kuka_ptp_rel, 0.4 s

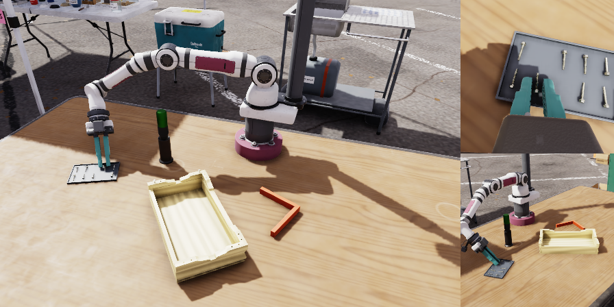R joints 75 78 44 13 90 -150, 281 -450 18, 55 34 -77, 53 -85 1, 12. Camera 1044 201 688, -79 -23 -56, -29 96 2

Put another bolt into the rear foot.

PTP_REL {A1 -0.06, A2 0.18, A3 -0.39, A4 -0.31, A5 0.42, A6 -0.02}
GRIP(3.7)
